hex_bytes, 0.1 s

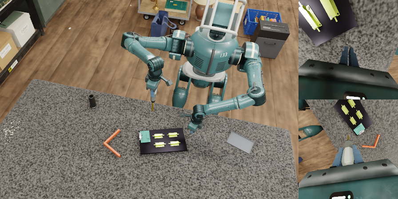R 56 1010 841, 0 100 1, -38 1 -93, 27. L 306 1300 785, 0 100 1, 54 -1 84, 5. Base. Camera 1359, 3 79 62, 100 -3 0

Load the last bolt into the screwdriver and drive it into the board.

800800800800800800FF880C7E98027FD7FCA65EE6800800800
